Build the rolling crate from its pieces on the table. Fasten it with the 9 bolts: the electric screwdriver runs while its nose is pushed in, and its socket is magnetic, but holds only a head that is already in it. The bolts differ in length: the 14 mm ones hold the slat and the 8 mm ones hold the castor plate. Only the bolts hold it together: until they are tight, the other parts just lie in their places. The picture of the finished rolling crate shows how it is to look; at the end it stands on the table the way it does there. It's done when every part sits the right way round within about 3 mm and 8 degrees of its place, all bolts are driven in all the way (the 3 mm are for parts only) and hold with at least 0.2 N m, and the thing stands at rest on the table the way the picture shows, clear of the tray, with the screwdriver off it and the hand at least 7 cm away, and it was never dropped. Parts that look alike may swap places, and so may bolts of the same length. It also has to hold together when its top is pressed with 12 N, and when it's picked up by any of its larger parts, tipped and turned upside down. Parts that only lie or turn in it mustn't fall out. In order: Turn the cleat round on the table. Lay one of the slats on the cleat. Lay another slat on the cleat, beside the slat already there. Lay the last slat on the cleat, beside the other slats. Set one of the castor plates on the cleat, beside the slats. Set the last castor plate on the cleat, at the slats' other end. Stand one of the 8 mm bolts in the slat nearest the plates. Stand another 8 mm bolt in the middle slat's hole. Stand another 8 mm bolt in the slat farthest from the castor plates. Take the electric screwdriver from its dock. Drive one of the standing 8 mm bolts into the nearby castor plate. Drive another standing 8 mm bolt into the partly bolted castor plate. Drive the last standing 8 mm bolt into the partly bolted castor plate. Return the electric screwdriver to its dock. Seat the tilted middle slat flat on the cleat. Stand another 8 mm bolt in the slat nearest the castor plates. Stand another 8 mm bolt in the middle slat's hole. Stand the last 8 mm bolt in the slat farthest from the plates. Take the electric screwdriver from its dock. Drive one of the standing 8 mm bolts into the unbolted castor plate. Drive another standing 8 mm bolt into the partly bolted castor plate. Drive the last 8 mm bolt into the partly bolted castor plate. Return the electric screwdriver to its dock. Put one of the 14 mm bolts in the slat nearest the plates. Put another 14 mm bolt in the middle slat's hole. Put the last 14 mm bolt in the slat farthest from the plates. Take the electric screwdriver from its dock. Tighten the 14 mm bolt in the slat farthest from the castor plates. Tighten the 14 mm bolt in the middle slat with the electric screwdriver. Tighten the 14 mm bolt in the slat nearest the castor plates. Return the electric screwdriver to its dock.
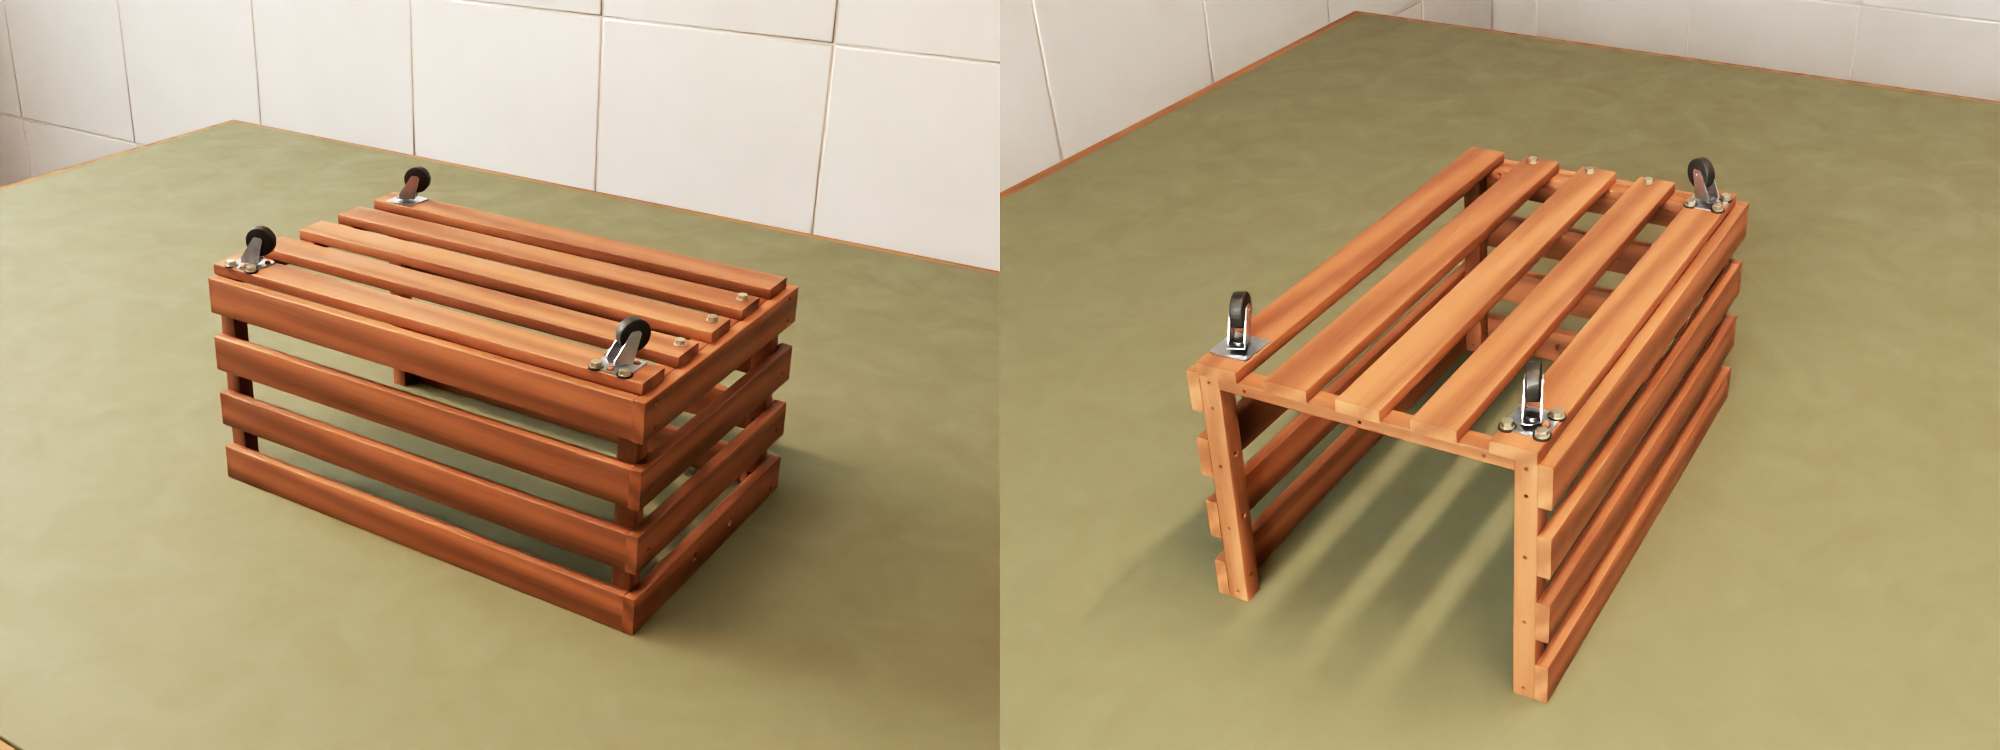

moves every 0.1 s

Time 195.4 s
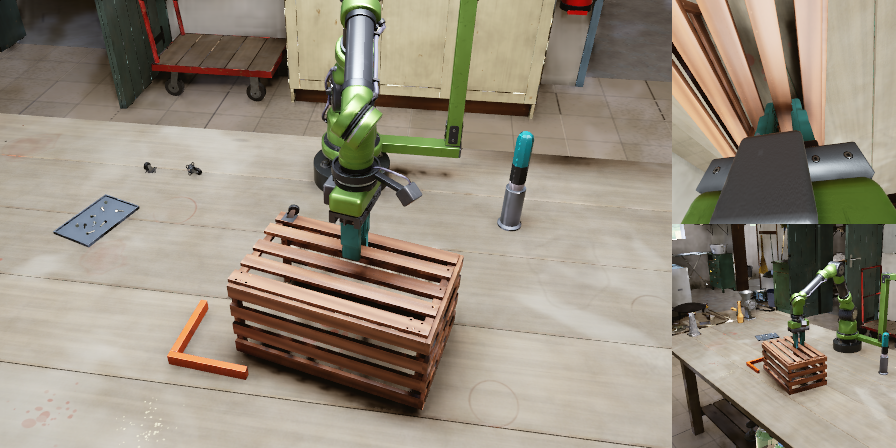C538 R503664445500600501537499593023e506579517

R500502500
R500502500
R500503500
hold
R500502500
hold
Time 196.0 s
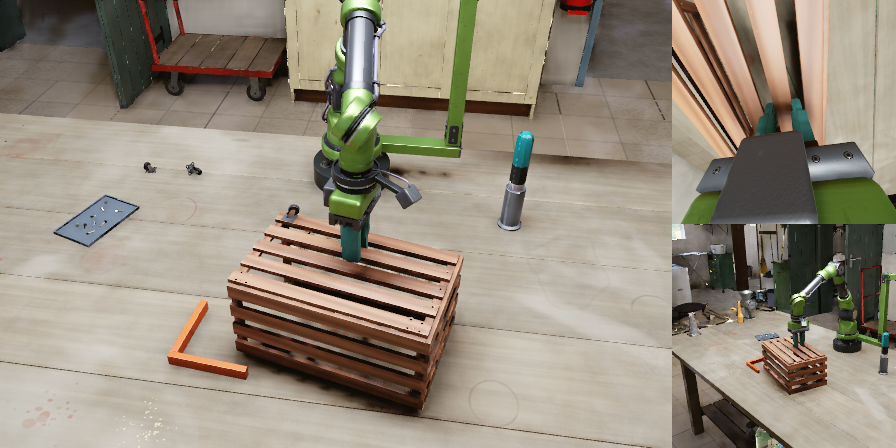C538 R503665445500600501537499593023e506579517

hold
hold
hold
hold
hold
hold
hold
hold
hold
hold
hold
hold
hold
hold
hold
hold
hold
hold
hold
hold
hold
hold
hold
hold
hold
hold
hold
hold
hold
hold
hold
hold
hold
hold
hold
hold
hold
hold
hold
hold
hold
hold
hold
hold
hold
hold
hold
hold
hold
hold
hold
hold
R500502500500500500515
R500502500500500500505
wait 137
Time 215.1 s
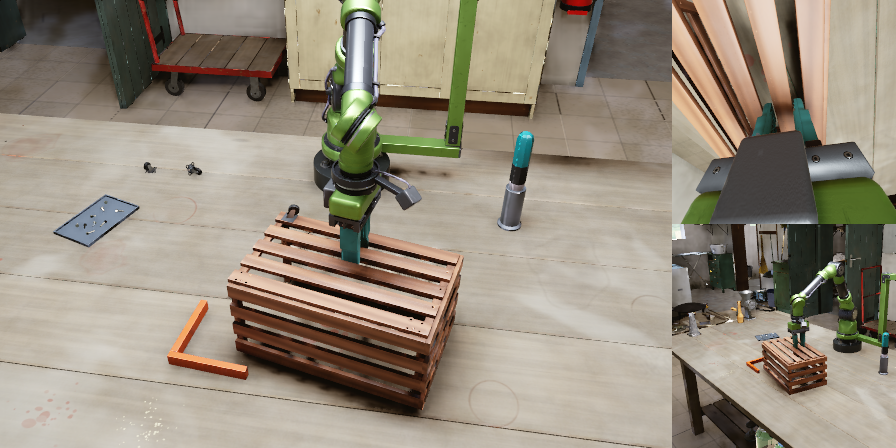C538 R503665445500600501537499593028e506579516

R500498500
R500495500
R500493500
R500491500
R498487501500501500500
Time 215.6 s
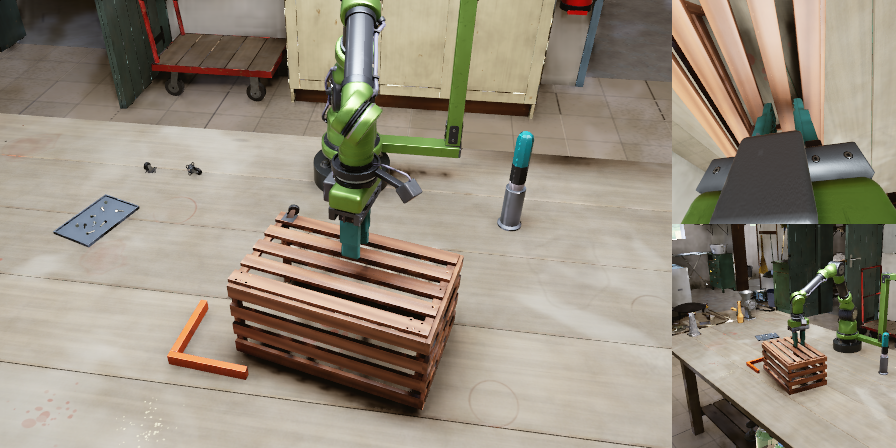C538 R503662445500600501537499593028e506579517

R495483503500503500500
R488481506502506499492
R478482510503510499500
R469485516504513499500
R461488521505515499500
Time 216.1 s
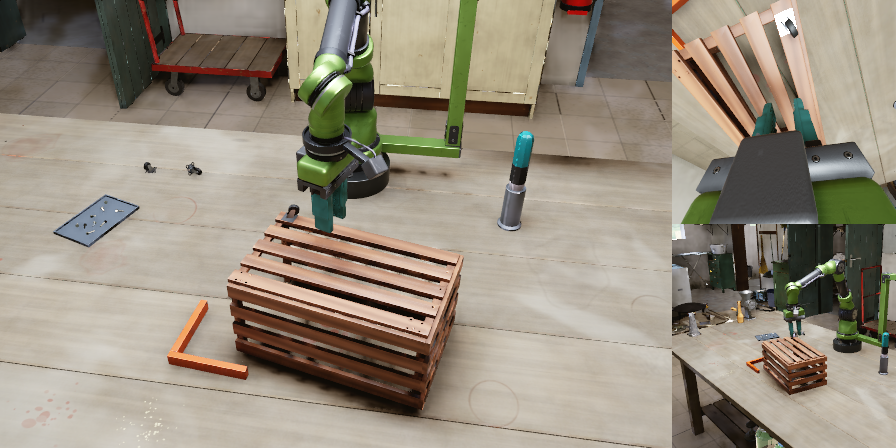C538 R491652451502600506553494585024e504577521

R455493525505516499500
R453497528505515500500
R454500529505514500500
R456501528505513500500
R458502529505513500500
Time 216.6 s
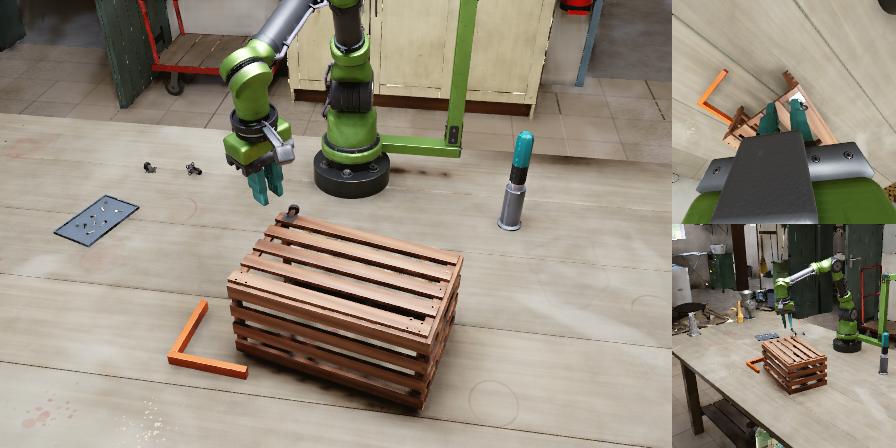C538 R466651466505599514574487566020e498575525

R458504530505513501500
R459505531505512501500
R460506532505511501500
R460506533505512501500
R460506534504512501500
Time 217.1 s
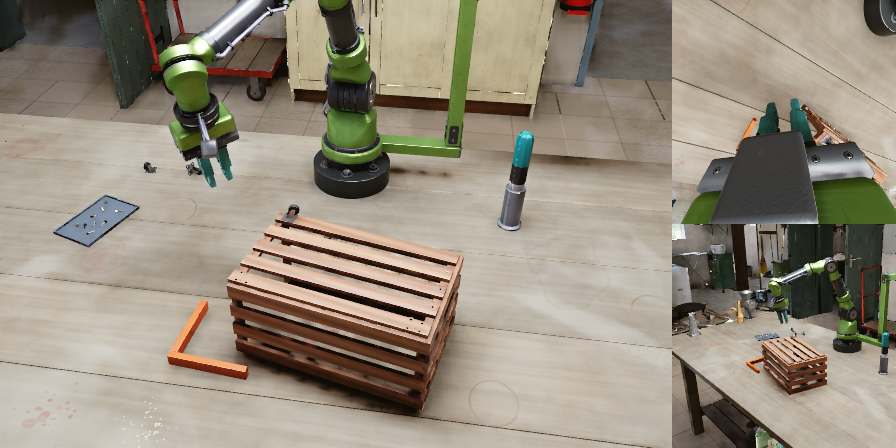C538 R445654482508598520587483547020e492576525

R461507535504511502500
R463507537505511502500
R465508538505511501500
R466508537505511502500
R467510537505511502500
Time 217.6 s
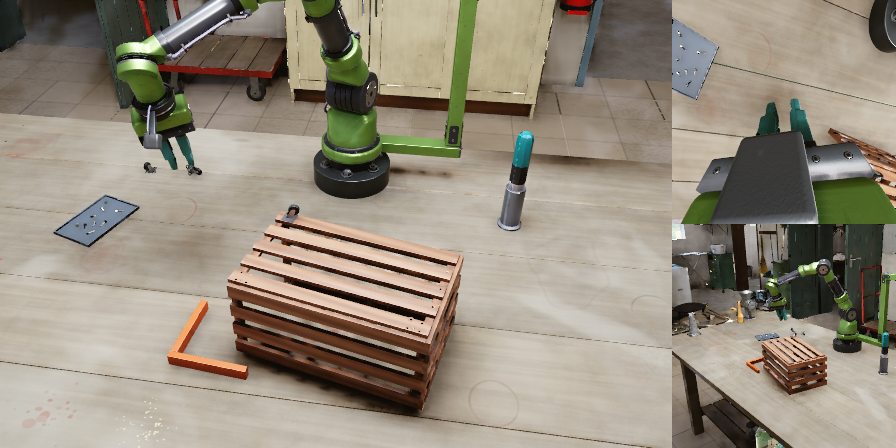C538 R423659504511596528596482523020e483579522

R469512538505511502500
R470512538505511503500
R469512539505512503500e477510500
R470513541505512503500
R472515542505511503500
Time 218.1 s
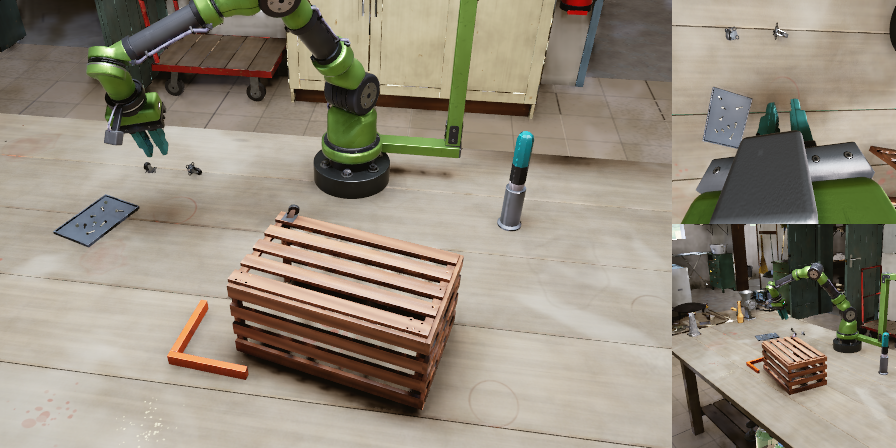C538 R407665524513593533599485502020e471585521

R473516543505511503500
R475517544505511503500
R478520544506512504500
R480522544506512504500
R482524541506512504500
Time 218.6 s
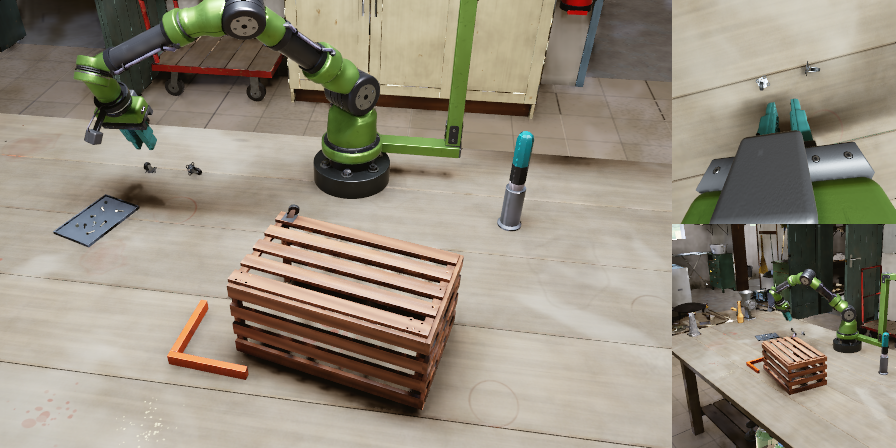C538 R394676548517591539597492478020e456595521

R483526536506512504500
R487526529505510504500
R492524520504508503500
R495519512503505502500
R498514505
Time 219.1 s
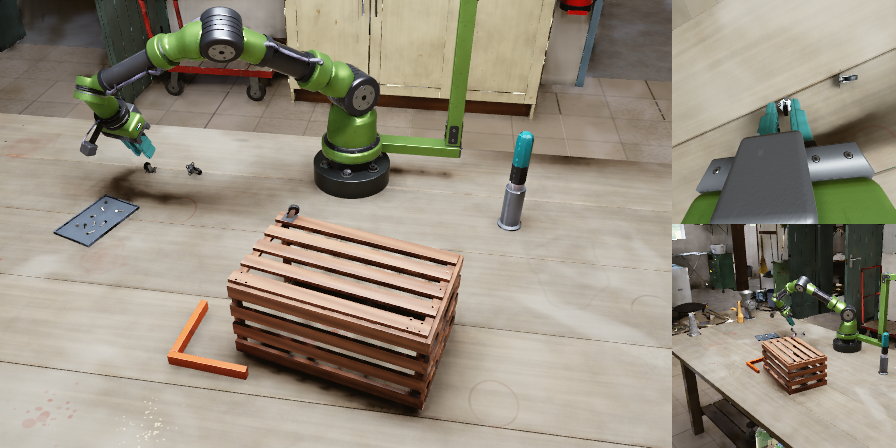C538 R387690562519588544592500461020e446606522

R499509502
R500504500500500501500
hold
hold
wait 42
R500501500
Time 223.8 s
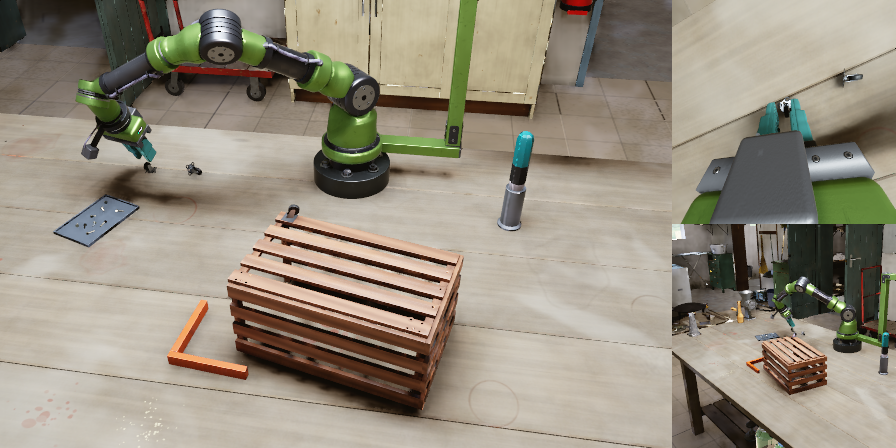C538 R387691562518588544592501461020e445607522

R500504500
R500507500
R500509501
R500510502
R501509502
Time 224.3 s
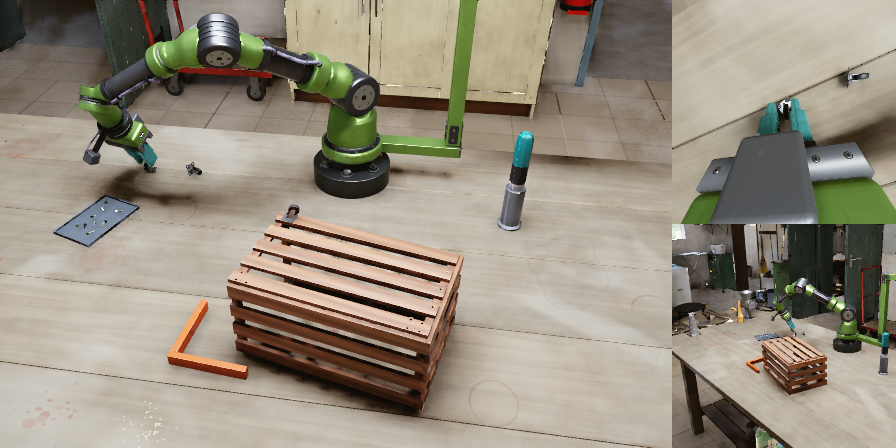C538 R387695563518588544592501461020e444609522

R501506502
R500505501
hold
R500501500
R500500500500500500494
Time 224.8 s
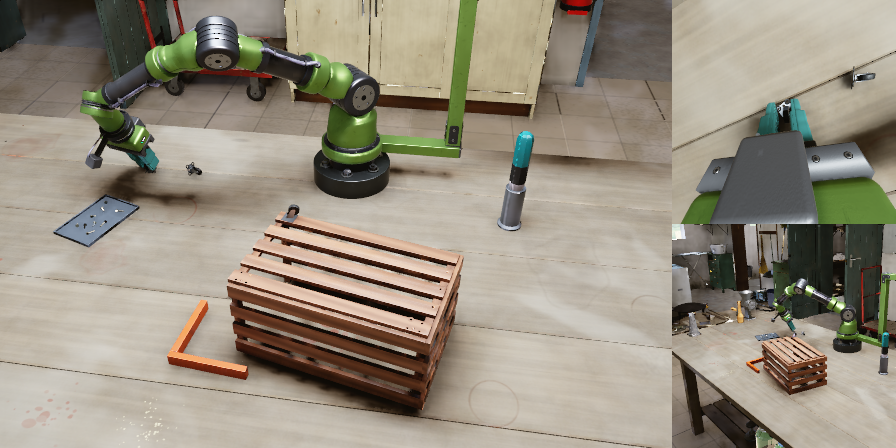C538 R388697563518588544592501461020e444610522

hold
hold
R500500500500500500496
hold
R500500500500500500497
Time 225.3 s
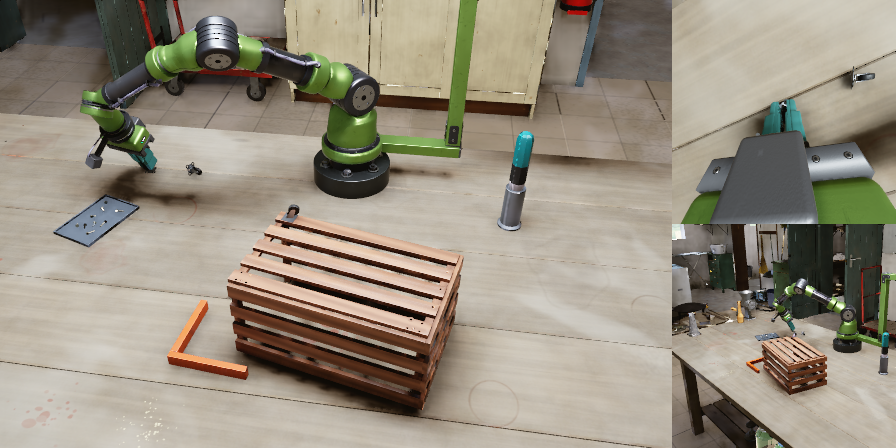C538 R388697563518588544592501461009e444610522

hold
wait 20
R500497500
R500493500
R501486498500499500500
R503479495499497499500
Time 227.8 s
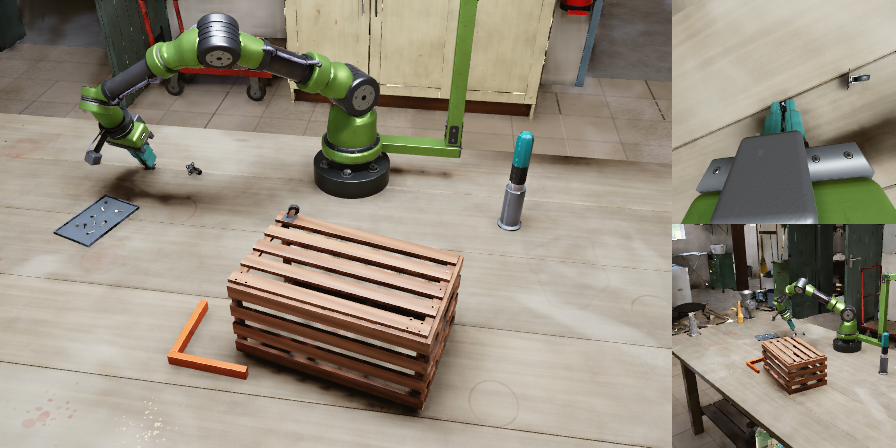C538 R388694563518588544592501461009e445608522

R506476490497494498500
R509475485495490498500
R512475478493486497500
R516476473493485497500
R519477468493484497500
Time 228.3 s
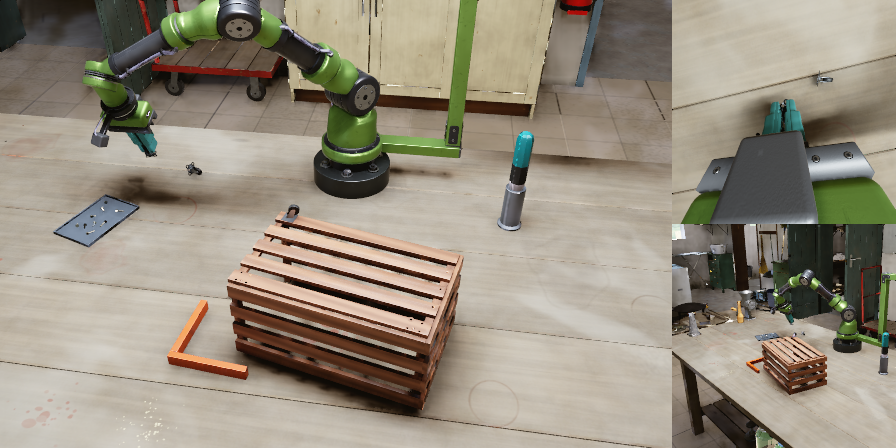C538 R394680553513591538598494481009e456594522

R521478464493483497500
R523480462493483497500
R526481461493484498500
R527482459494484498500
R527483458494483498500
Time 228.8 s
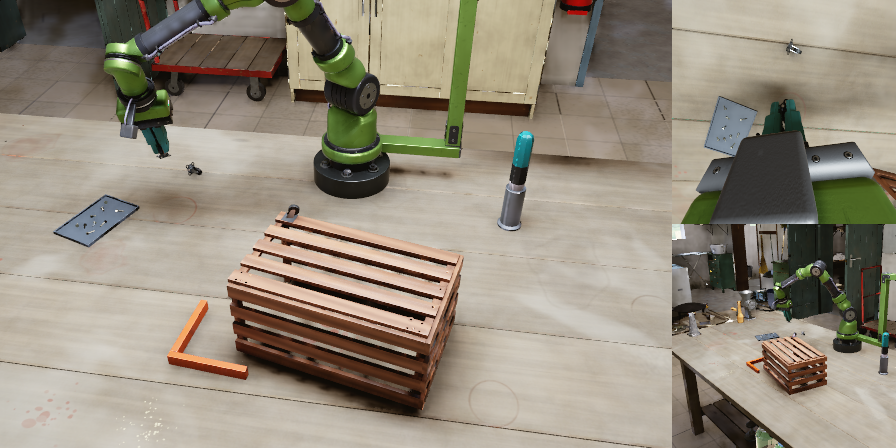C538 R407669532506595529598490515009e474581525

R527483457495483499500
R528483456495484499500
R529485457495484499500
R529486458495484500500
R530487458495484500500
